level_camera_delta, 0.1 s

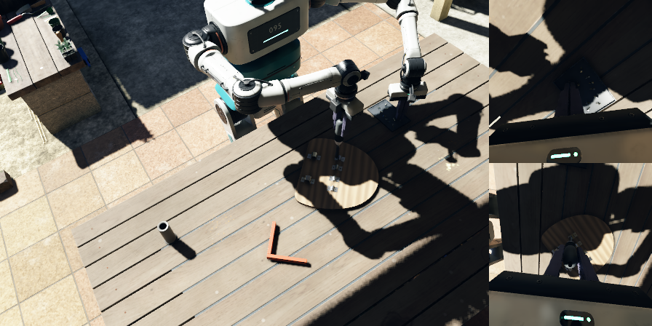R 203 1105 894, 0 100 0, 51 0 -86, 31. L 470 1272 1073, 0 100 3, -100 0 2, 2. Base. Camera 1287, -10 81 57, 99 12 0

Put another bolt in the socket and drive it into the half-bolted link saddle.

R498501501500500500490 L500501500500500500498 B500500500
